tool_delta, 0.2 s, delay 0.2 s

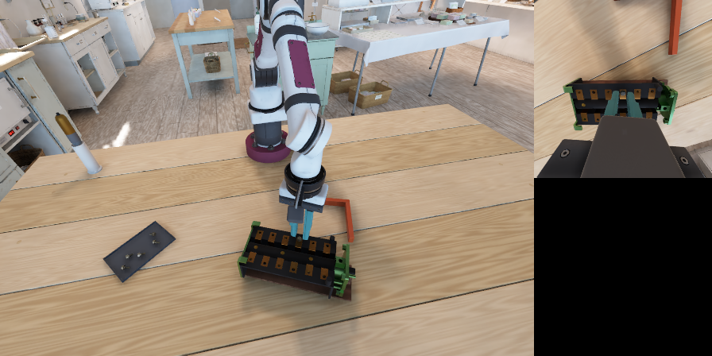R 52 437 314, 0 100 0, 93 0 -36, 15. Camera 539, -3 66 75, 100 4 0

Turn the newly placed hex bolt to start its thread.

R498499511500500496500
